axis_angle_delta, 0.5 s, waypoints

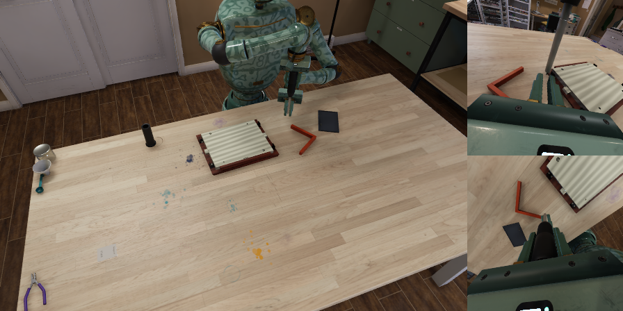R 529 -11 277, 0 0 -100, -49 -87 0, 33. L 515 -2 109, 84 -48 -25, -50 -87 0, 11. Base. Camera 1466 -570 1030, -64 20 -74, 32 95 -1

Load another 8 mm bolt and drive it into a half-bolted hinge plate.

right position: 0.8 -2.9 2.6; rotation: -0.31 -0.89 0.34 0.1; gripper: 0.0
left position: -1.1 1.4 0.1; rotation: -0.62 0.77 0.14 10.4
base: 0.0 0.0 0.0
